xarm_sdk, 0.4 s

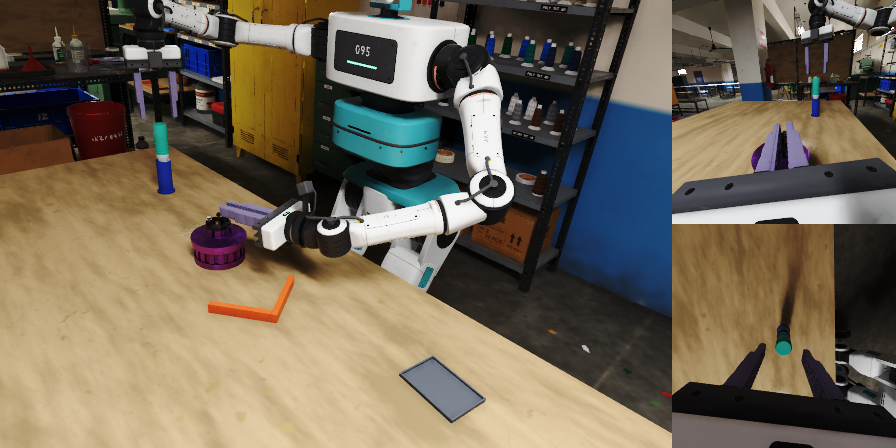R 491 -390 982, -1 0 -100, -97 24 1, 67. L 534 25 880, 29 -95 -8, -95 -30 8, 10. Base. Camera 1010 854 1337, -61 -64 -46, -74 67 6
right.set_servo_cartesian([490.9, -389.7, 982.5, 179.7, -0.2, -103.7])
right.set_gripper_position(446)
left.set_servo_cartesian([533.8, 25.3, 879.6, 134.0, -83.6, -26.9])
left.set_gripper_position(69)
base.move(0.0, 0.0, 0.0)

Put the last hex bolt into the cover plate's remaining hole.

right.set_servo_cartesian([490.9, -389.5, 982.5, 179.7, -0.2, -103.6])
left.set_servo_cartesian([533.8, 25.4, 876.5, 134.3, -83.6, -27.2])
left.set_gripper_position(0)
base.move(0.1, 0.1, 0.0)
